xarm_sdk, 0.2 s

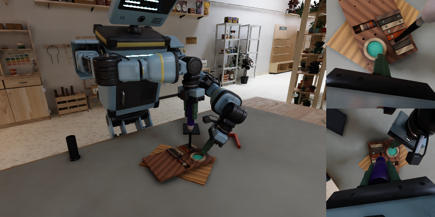R 470 50 196, 0 2 -100, 100 5 0, 34. L 533 72 44, -34 -41 -84, -76 64 -1, 0. Base. Camera 1022 -445 472, -80 51 -31, 55 83 -3
right.set_servo_cartesian([470.2, 50.0, 196.4, -179.9, -1.4, 93.0])
right.set_gripper_position(265)
left.set_servo_cartesian([533.4, 72.3, 43.5, -179.6, -32.4, -130.4])
left.set_gripper_position(0)
base.move(0.0, 0.0, 0.0)

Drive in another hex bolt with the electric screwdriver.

right.set_servo_cartesian([471.0, 50.1, 196.8, -179.9, -1.4, 93.0])
right.set_gripper_position(156)
left.set_servo_cartesian([531.6, 73.8, 34.7, -180.4, -32.0, -129.8])
left.set_gripper_position(2)
base.move(-0.1, -0.1, 0.0)
